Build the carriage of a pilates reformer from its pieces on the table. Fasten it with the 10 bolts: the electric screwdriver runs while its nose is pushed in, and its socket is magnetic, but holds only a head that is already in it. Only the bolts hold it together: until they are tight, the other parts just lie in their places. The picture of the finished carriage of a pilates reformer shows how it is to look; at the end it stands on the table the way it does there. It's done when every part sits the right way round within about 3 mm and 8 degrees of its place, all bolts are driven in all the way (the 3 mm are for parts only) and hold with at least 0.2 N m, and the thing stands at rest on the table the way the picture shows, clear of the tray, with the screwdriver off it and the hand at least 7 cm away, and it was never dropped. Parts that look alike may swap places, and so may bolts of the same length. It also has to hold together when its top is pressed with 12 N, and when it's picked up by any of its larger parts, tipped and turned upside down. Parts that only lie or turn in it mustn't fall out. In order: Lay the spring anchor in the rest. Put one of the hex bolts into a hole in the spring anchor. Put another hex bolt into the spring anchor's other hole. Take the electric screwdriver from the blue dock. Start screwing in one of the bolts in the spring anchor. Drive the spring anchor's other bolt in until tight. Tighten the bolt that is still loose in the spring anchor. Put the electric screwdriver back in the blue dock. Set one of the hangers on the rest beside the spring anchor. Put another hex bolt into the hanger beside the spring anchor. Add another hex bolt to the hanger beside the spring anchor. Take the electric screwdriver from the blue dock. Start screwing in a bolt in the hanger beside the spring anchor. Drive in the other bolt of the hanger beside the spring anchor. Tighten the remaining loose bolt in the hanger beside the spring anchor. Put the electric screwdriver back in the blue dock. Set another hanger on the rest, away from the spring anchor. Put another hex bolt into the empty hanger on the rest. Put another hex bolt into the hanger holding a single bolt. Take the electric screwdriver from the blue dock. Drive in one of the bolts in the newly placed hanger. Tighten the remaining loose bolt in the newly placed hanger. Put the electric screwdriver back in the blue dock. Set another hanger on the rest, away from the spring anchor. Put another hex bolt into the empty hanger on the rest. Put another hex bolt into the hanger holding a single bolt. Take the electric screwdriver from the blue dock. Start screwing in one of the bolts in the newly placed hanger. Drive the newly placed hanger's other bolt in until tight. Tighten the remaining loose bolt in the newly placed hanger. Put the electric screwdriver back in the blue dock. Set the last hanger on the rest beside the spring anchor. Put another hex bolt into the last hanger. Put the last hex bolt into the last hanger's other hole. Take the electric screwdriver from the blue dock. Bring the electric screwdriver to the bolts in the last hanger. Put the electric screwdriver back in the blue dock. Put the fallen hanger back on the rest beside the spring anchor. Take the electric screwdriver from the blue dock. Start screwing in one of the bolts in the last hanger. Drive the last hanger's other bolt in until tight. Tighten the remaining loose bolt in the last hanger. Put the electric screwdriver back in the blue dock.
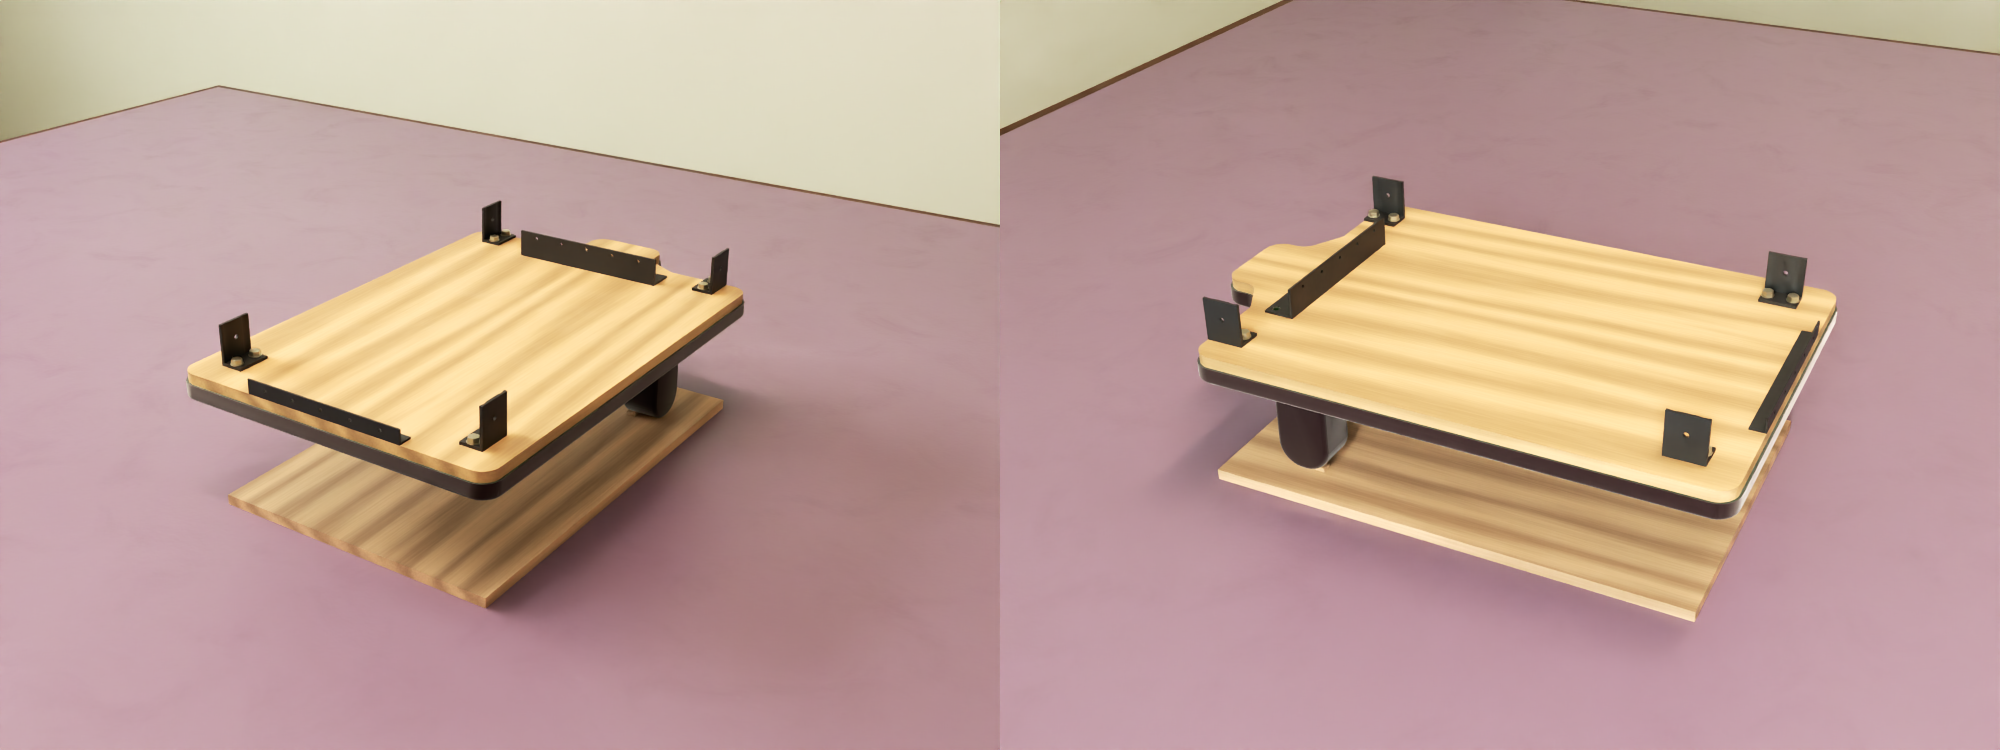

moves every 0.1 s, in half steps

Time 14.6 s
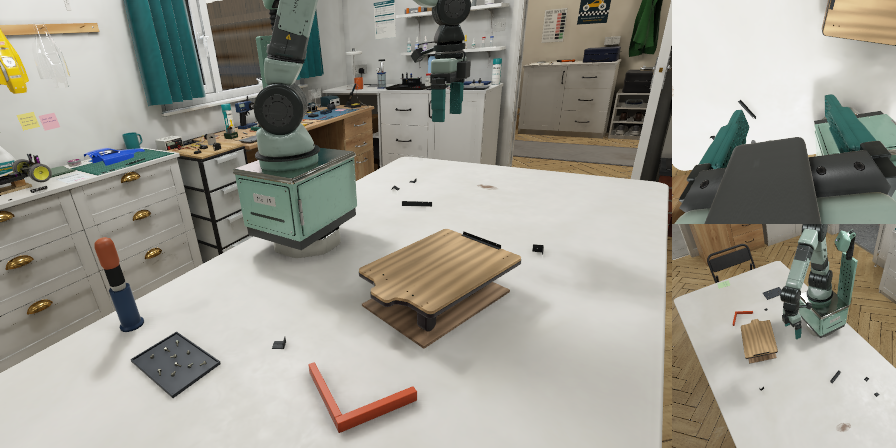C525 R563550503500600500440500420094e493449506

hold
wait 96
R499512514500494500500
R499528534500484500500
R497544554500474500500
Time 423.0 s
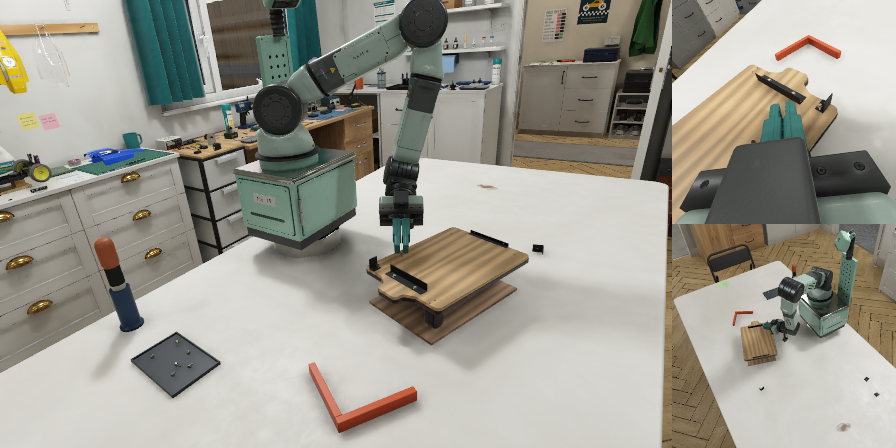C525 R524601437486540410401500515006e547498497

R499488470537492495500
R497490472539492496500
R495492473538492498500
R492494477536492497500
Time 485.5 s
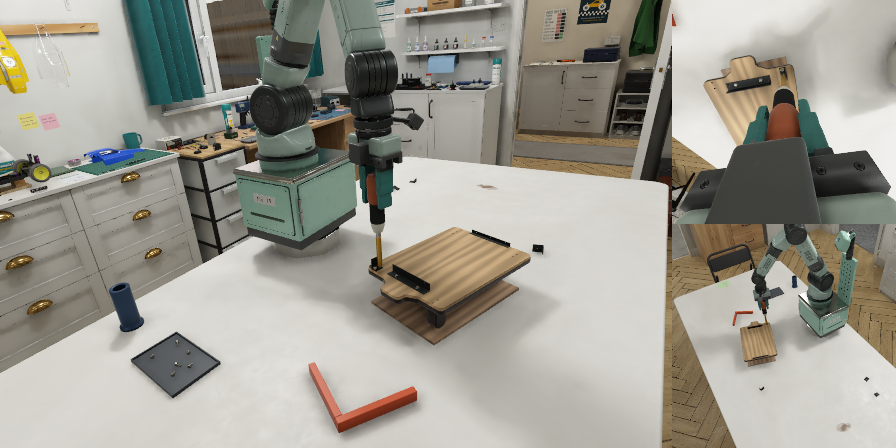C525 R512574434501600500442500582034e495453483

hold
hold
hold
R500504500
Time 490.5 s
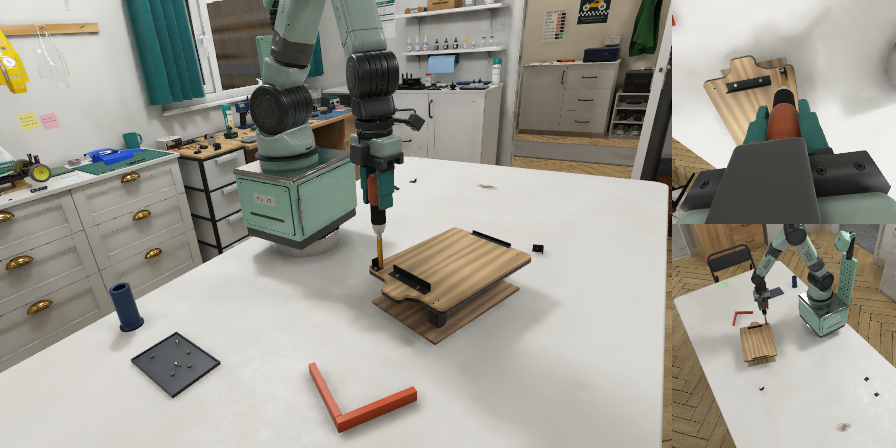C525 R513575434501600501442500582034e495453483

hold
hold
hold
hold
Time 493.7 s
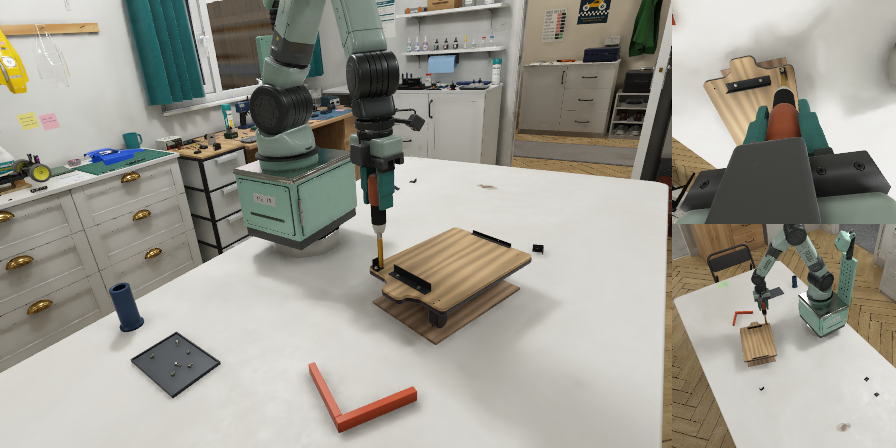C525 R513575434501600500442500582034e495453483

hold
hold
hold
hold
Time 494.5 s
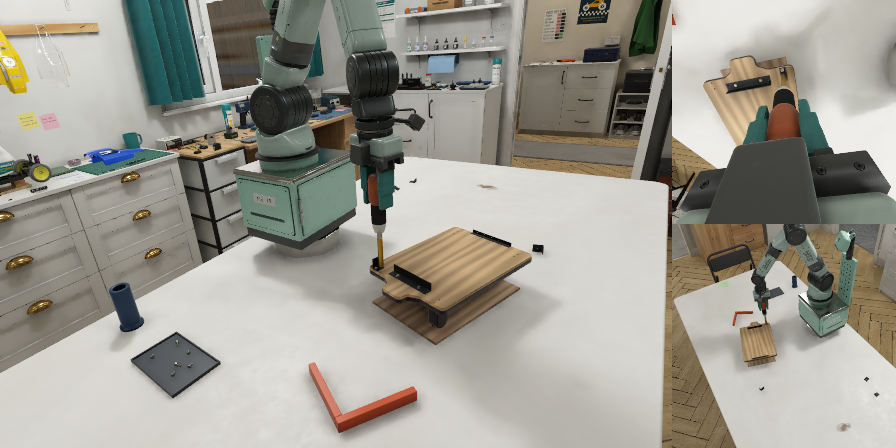C525 R513575434501600501442500582034e495453483

hold
hold
hold
hold
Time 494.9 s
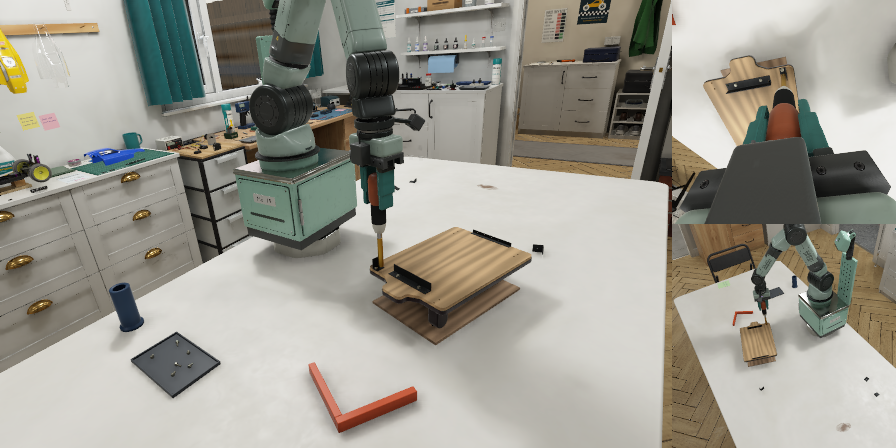C525 R513575434501600500442500582034e495453483

hold
hold
hold
hold
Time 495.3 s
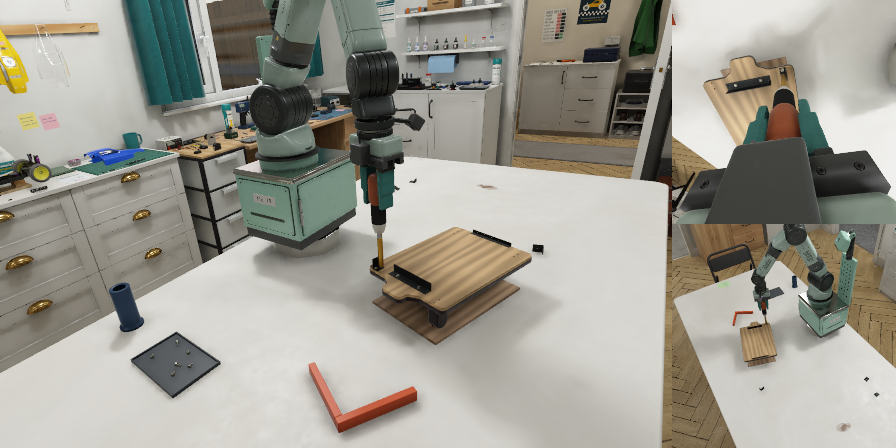C525 R513575434501600500442500582034e495453483

hold
R500502500
R500508500
R500512500
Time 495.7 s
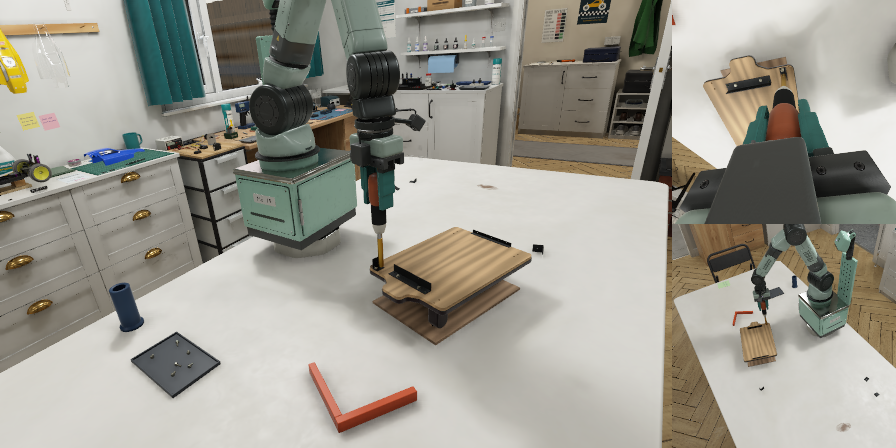C525 R513575434501600501442500582034e496453482

R500512500
hold
hold
hold
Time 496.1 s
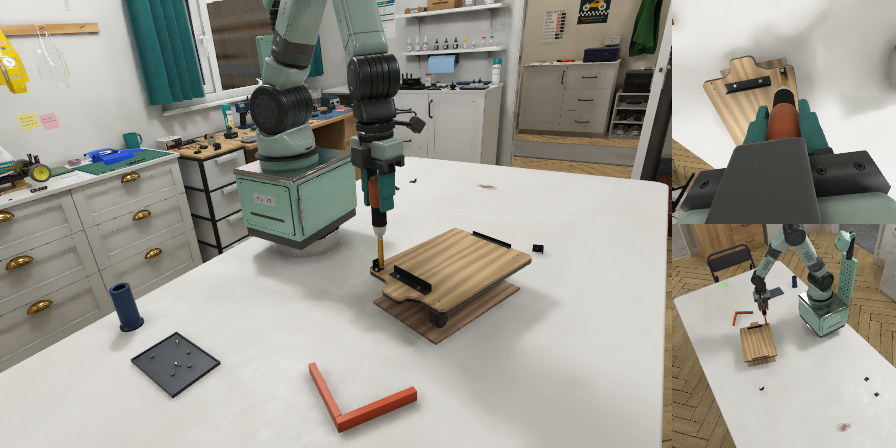C525 R513576434501600501442500582034e496454482

hold
R498502500
R498496500
R500492500
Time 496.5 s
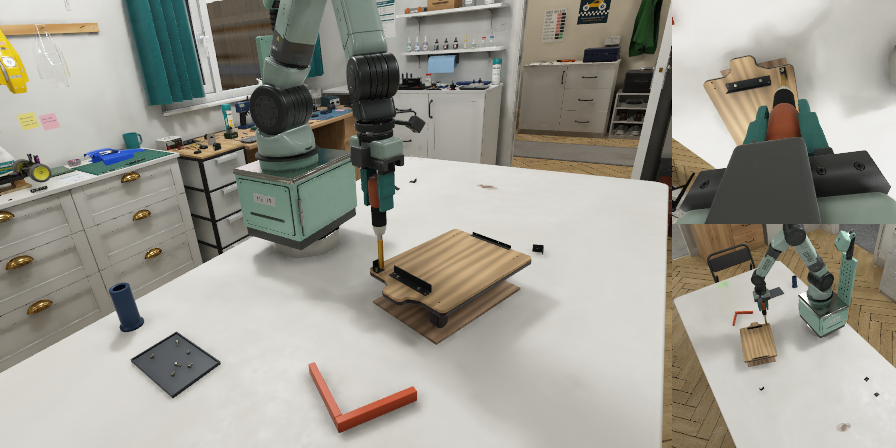C525 R513576434501600501442500582034e496453482

hold
hold
R498496500
hold
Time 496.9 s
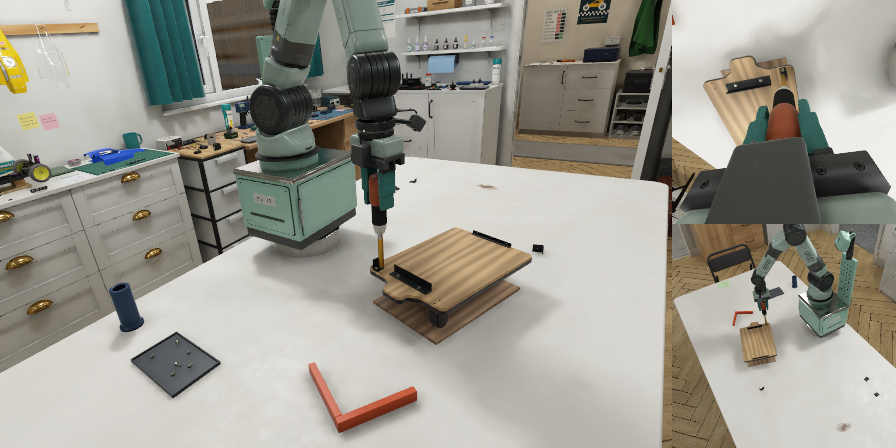C525 R513575434501600501442500582034e496453482

hold
hold
hold
hold
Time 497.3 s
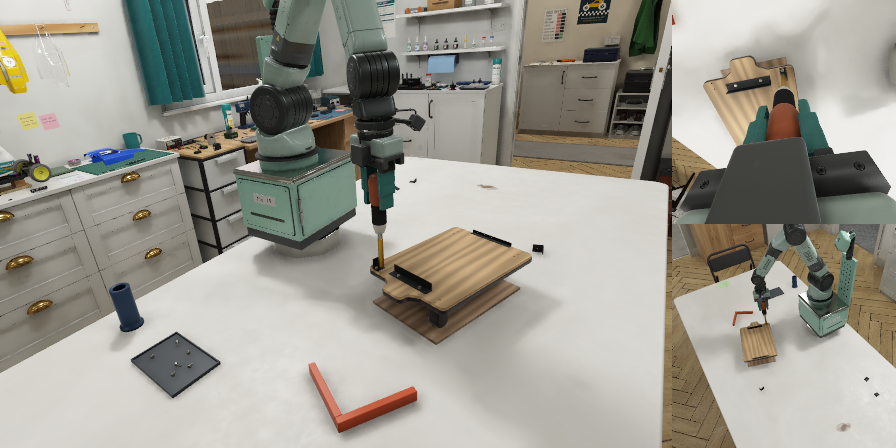C525 R513575434501600501442500582034e496453483

hold
hold
hold
hold
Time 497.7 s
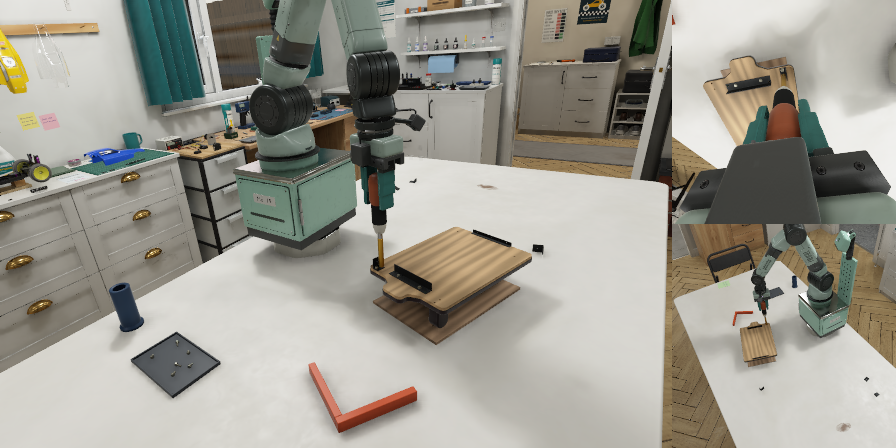C525 R513575434501600501442500582034e496453483

hold
hold
hold
hold
hold
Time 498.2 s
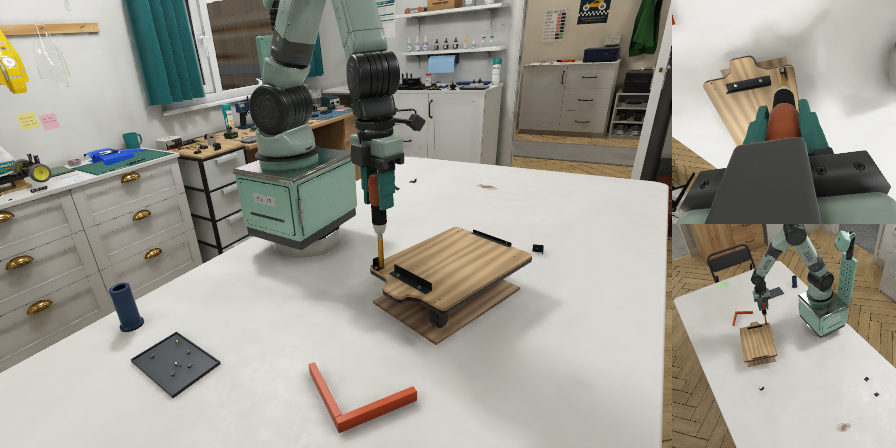C525 R513575434501600501442500582034e496453483

hold
hold
hold
hold
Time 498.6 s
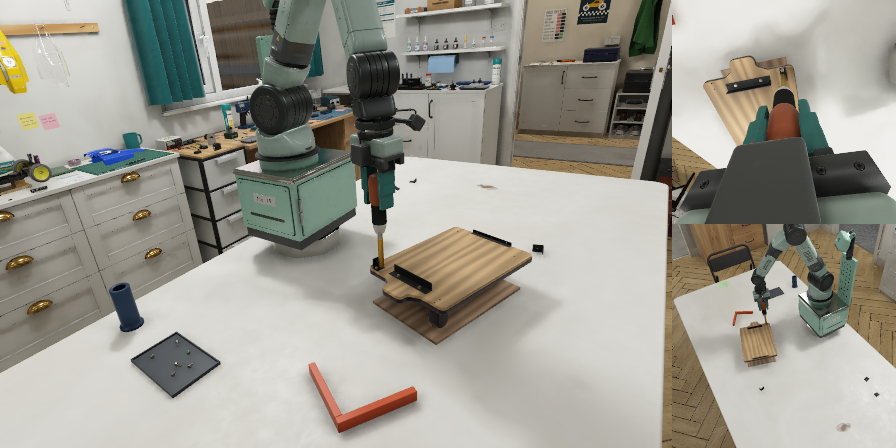C525 R513575434501600501442500582034e496453483

hold
R500504500
R500510500
R500512500
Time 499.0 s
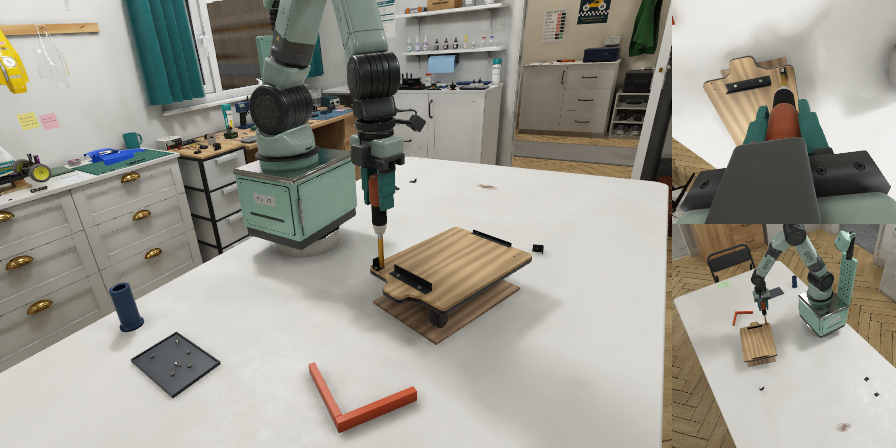C525 R513576434501600501442500582034e496453482

hold
hold
hold
hold
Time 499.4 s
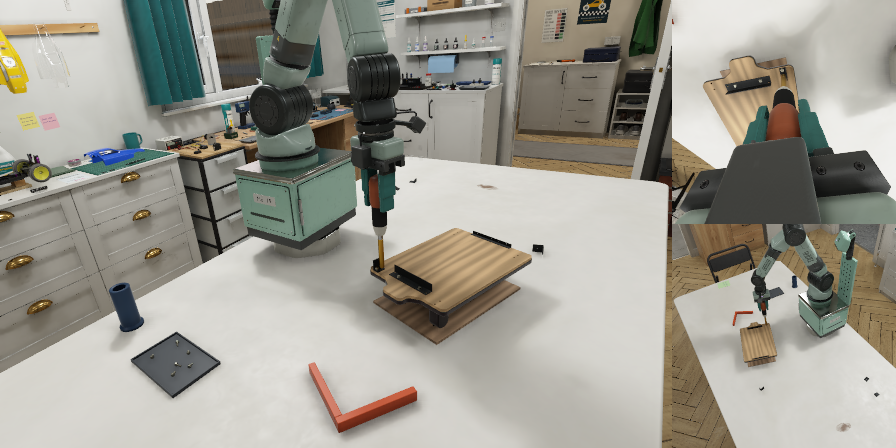C525 R513576434501600501442500582034e496454482

R498506500
R500502500
R500494502
R500492502
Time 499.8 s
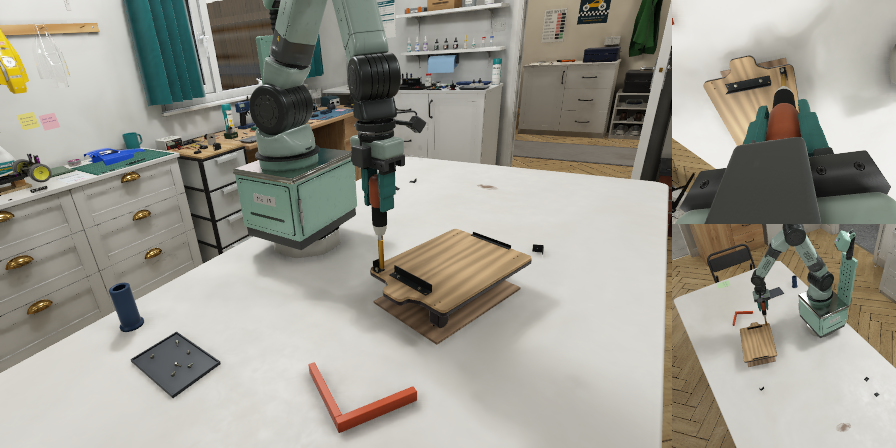C525 R513576434500600501442500582034e496453482

hold
hold
hold
hold
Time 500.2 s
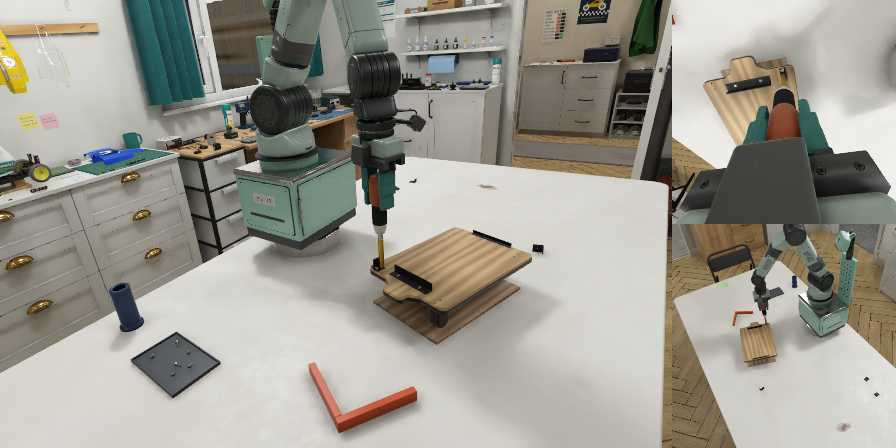C525 R513575434501600500442500582034e496453483

hold
hold
hold
hold
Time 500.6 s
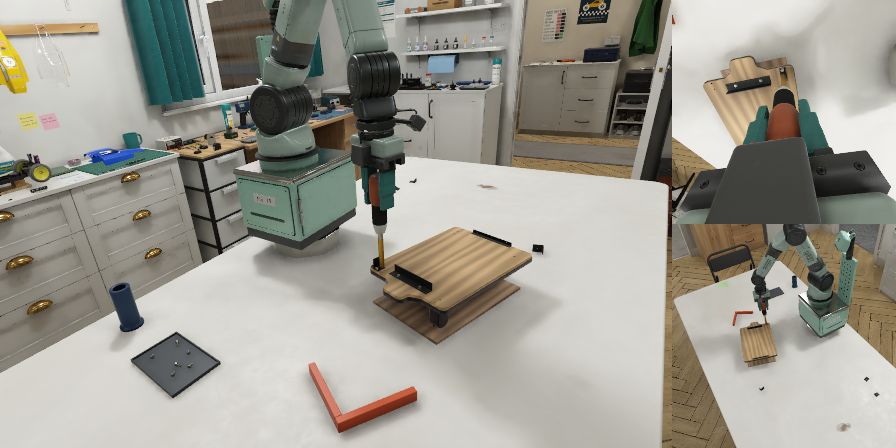C525 R513575434501600500442500582034e496453483

hold
hold
hold
hold
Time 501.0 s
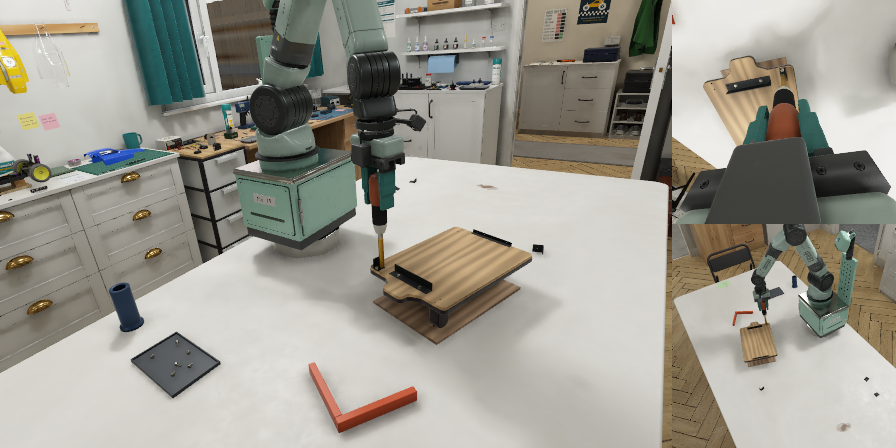C525 R513575434501600500442500582034e496453483

hold
hold
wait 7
R498500500
R500506500
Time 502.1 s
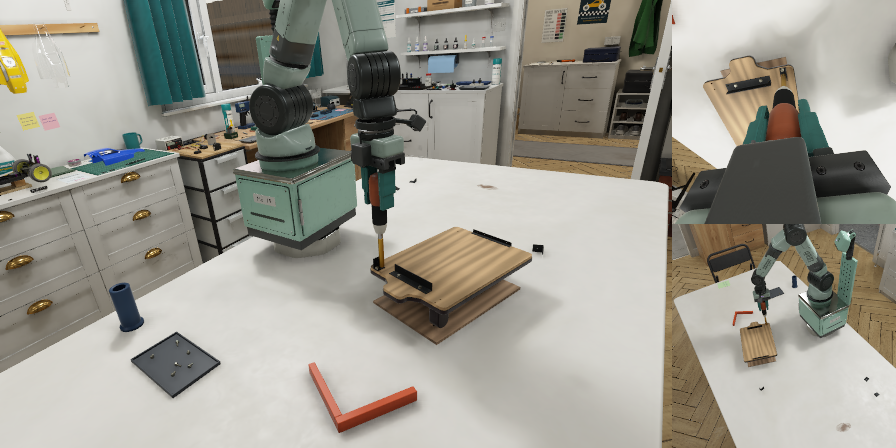C525 R513575434501600500442500582034e496453483

R500512500
R500512500
hold
R500498500
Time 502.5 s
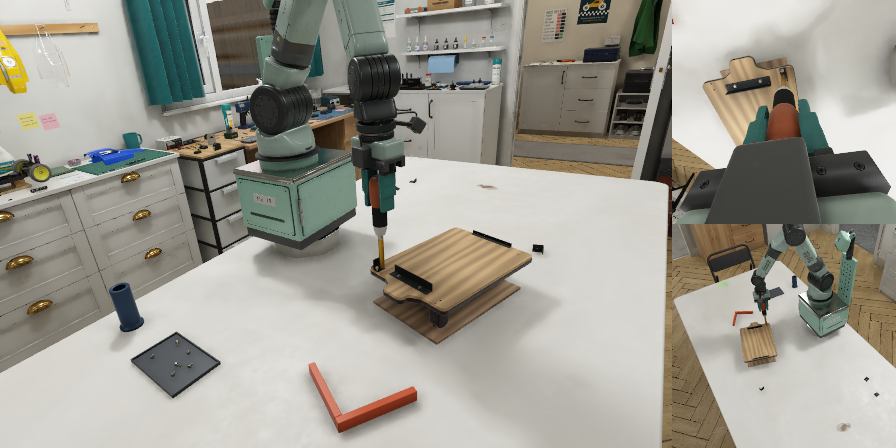C525 R514576434501600501442500582034e497454482

R500492500
hold
R498496500
hold
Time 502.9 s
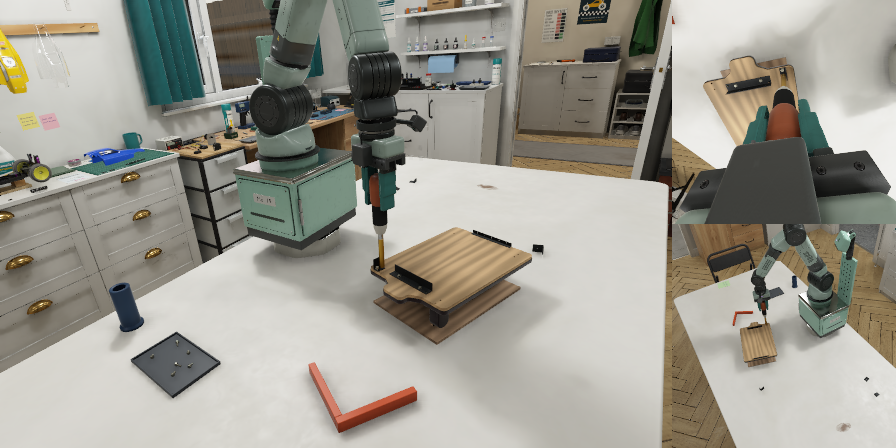C525 R514575434500600501442500582034e496453482

hold
hold
hold
hold
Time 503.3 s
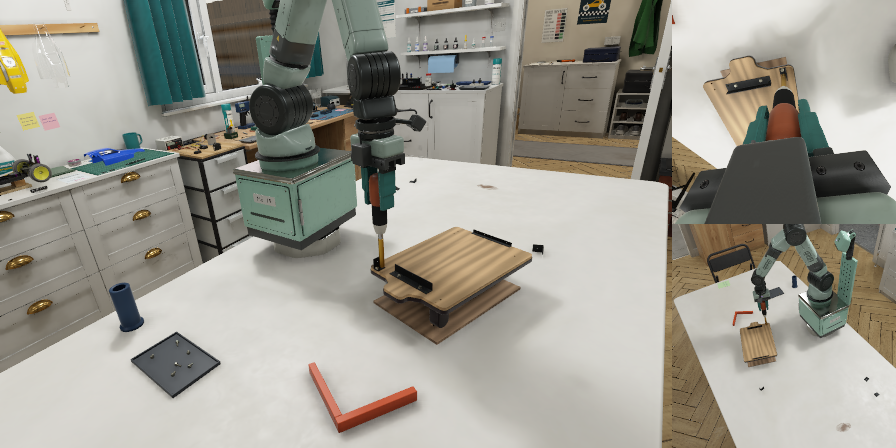C525 R514575434501600501442500582034e496453482

hold
hold
hold
hold
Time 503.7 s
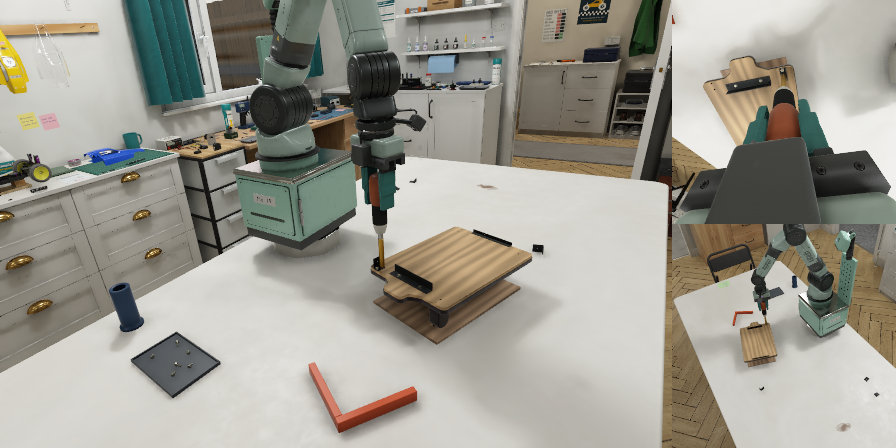C525 R514575434501600501442500582034e496453482

hold
hold
hold
hold
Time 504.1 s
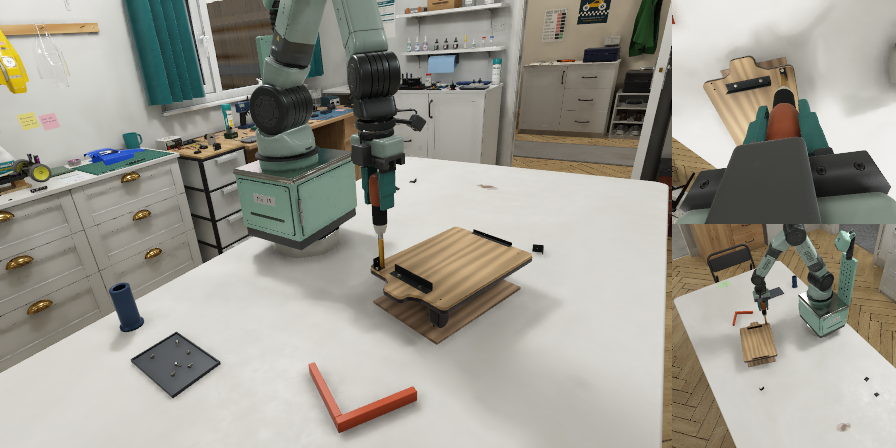C525 R514575434501600501442500582034e496453482

hold
hold
hold
hold
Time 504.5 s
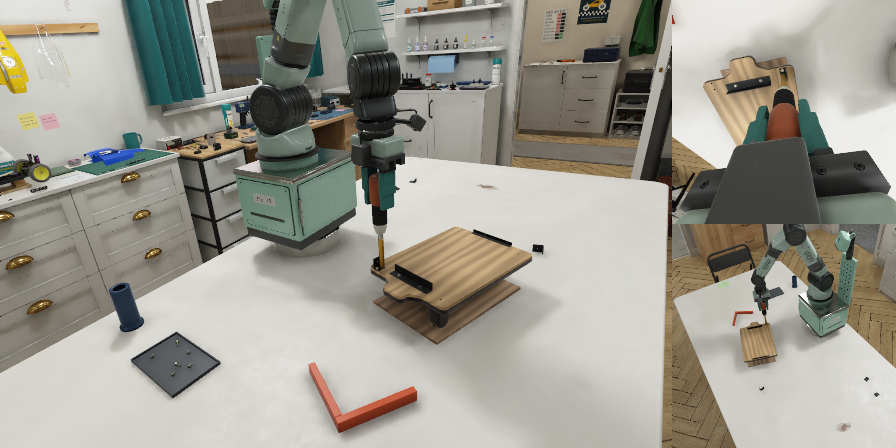C525 R514575434501600501442500582034e496453482

hold
hold
hold
R500502500
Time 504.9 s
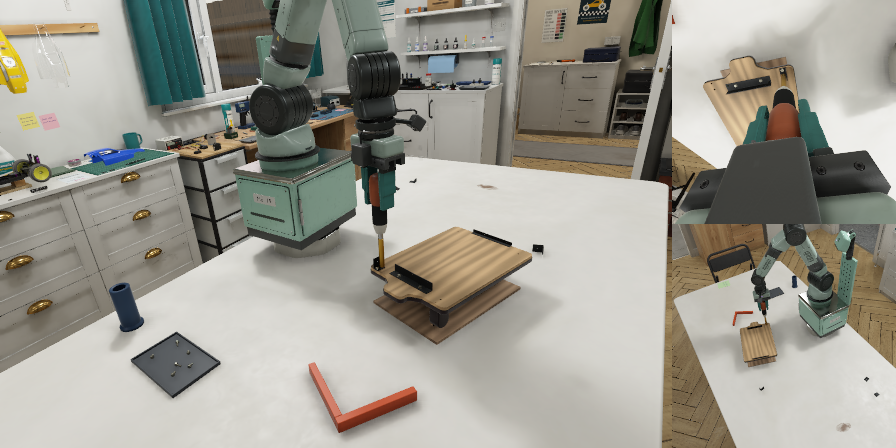C525 R514575434501600501442500582034e496453482

R500510500
R500512500
hold
R498500500
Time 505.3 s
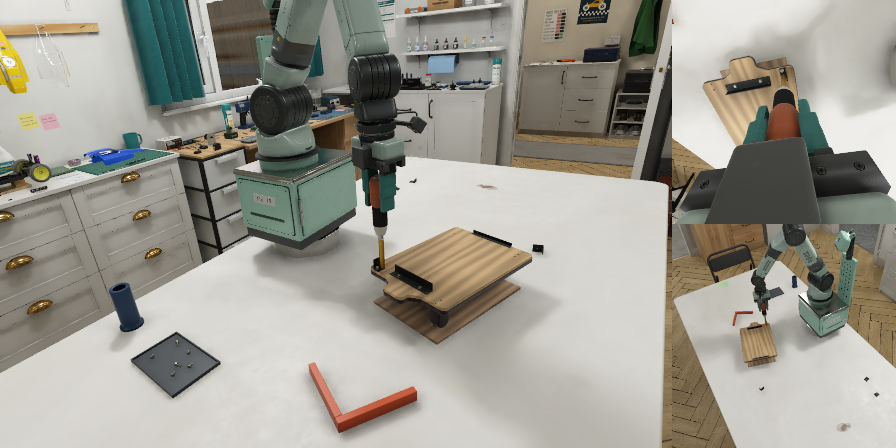C525 R514576434501600501442500582034e497454482

R498496502
R500494502
R500496500
hold
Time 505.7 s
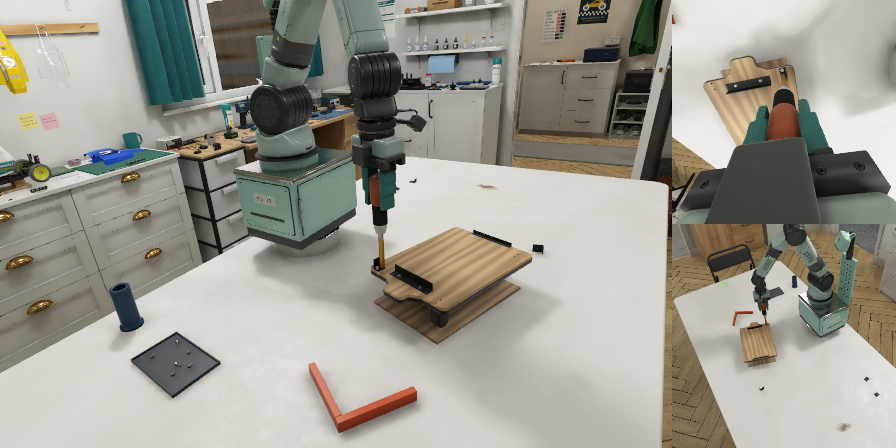C525 R514575434500600500442500582034e496453483

hold
hold
hold
hold
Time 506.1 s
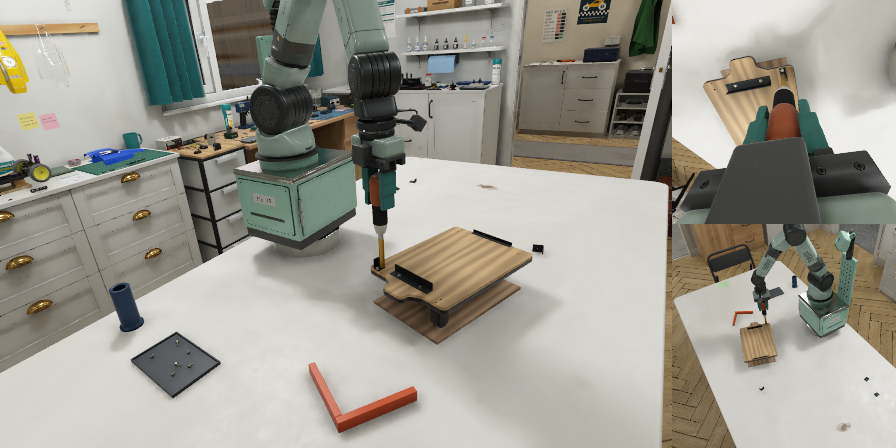C525 R514575434501600501442500582034e496453483

hold
hold
hold
hold
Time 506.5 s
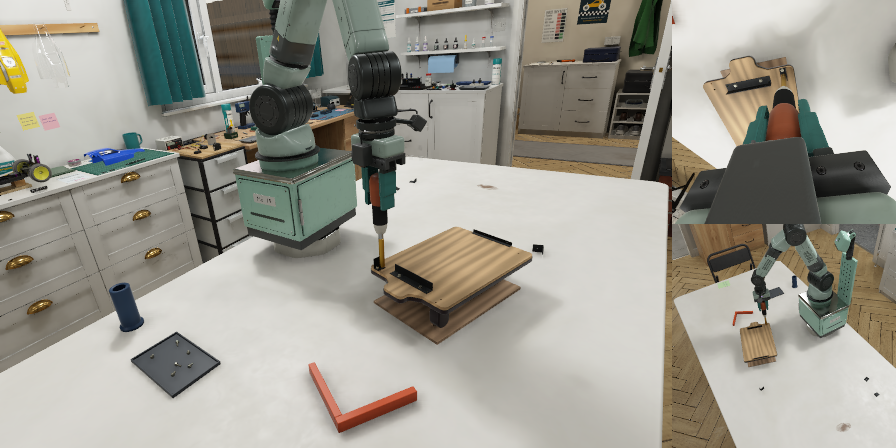C525 R514575434501600501442500582034e496453483

hold
hold
hold
hold
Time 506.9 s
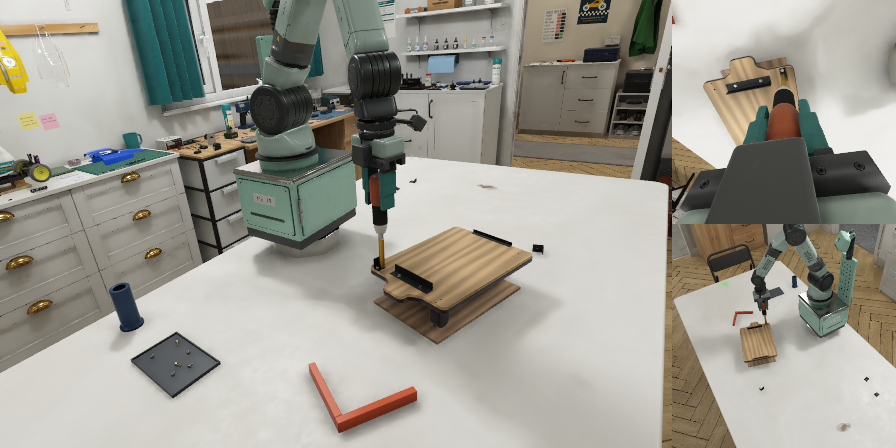C525 R514575434501600501442500582034e496453483

hold
hold
hold
hold
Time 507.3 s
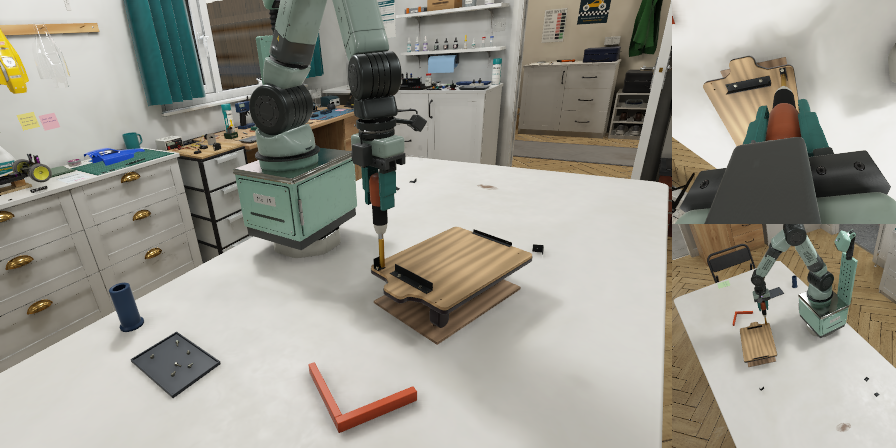C525 R514575434501600501442500582034e496453483

hold
R498502500
R500510500
R500512500
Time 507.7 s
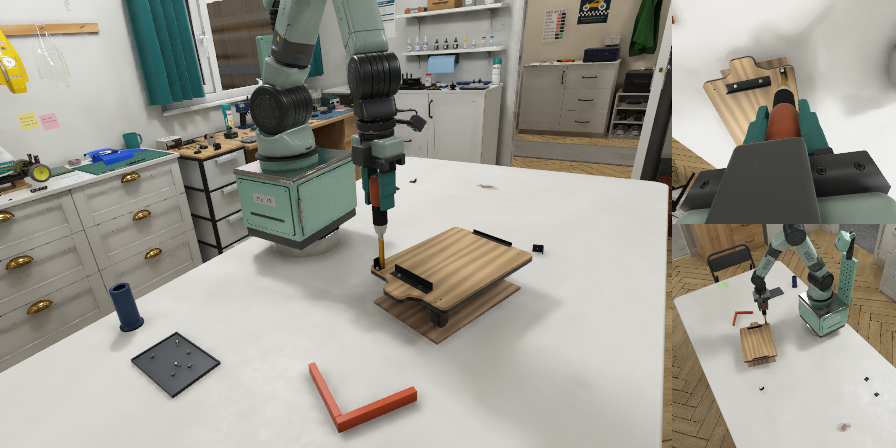C525 R514576434501600501443500582034e496454482

hold
R498500500
R498496500
R498494500
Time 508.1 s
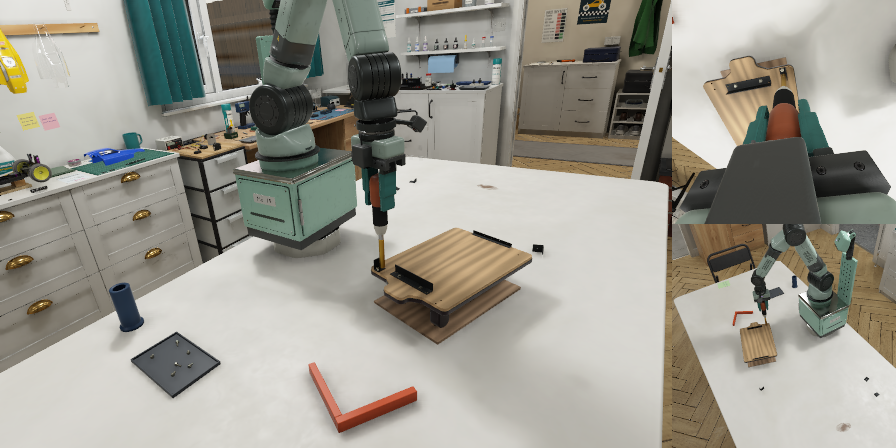C525 R514576434501600501442500582034e496454482

hold
hold
hold
R500498500
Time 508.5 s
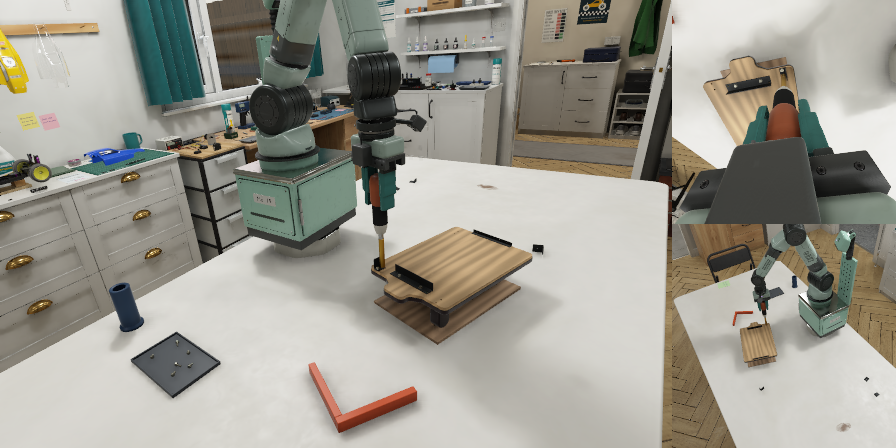C525 R514575434501600501442500582034e496453482

hold
hold
hold
hold
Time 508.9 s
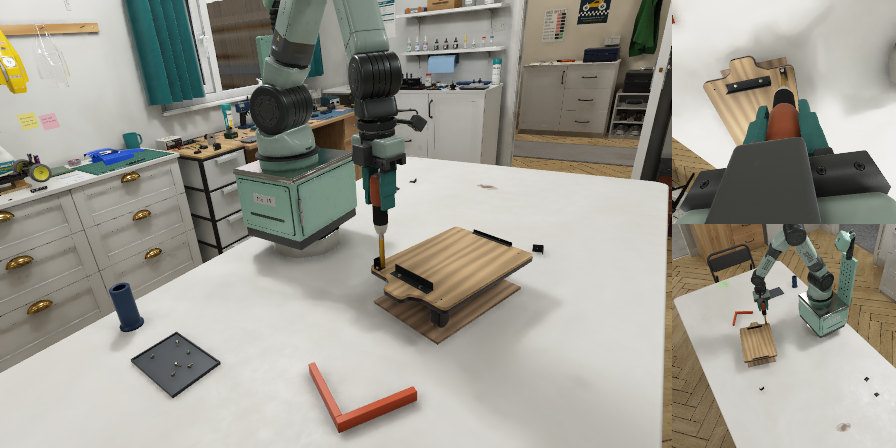C525 R514575434501600501442500582034e496453483

hold
hold
hold
hold
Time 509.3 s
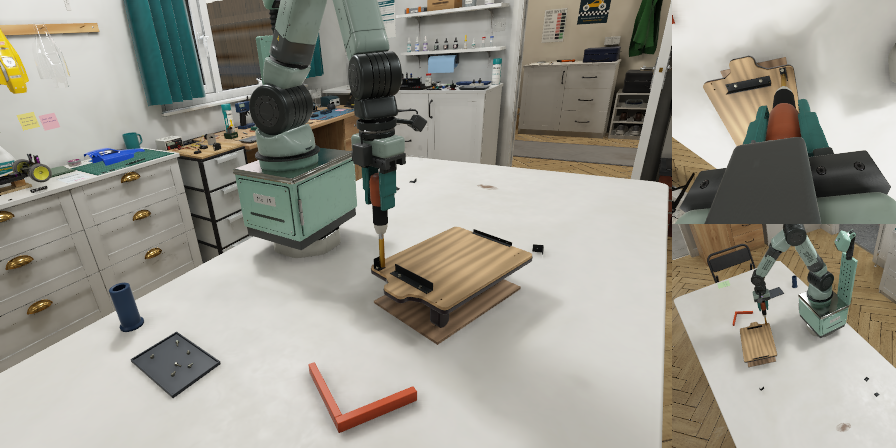C525 R514575434500600501442500582034e496453483

hold
hold
hold
hold
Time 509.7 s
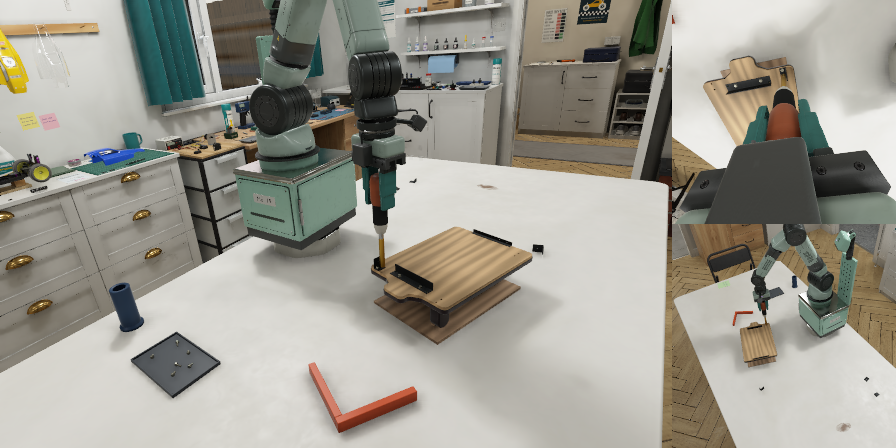C525 R514575434500600501442500582034e496453483

hold
hold
hold
hold
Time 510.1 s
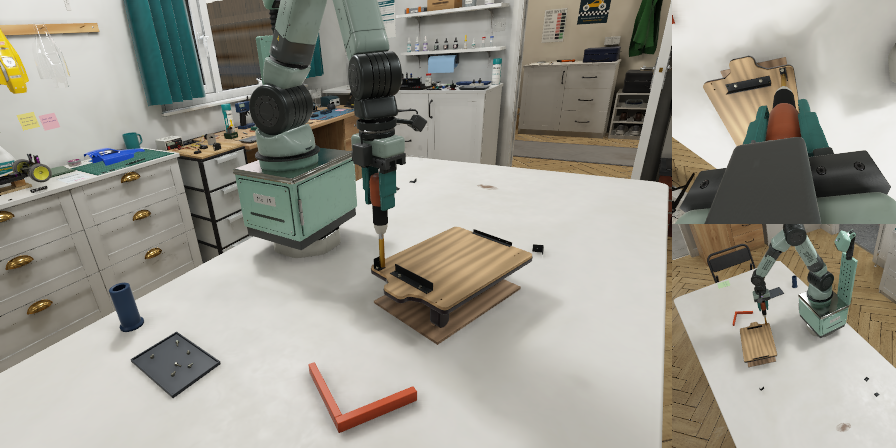C525 R514575434500600501442500582034e496453483

R498502500
R498510500
R500512500
R500506500
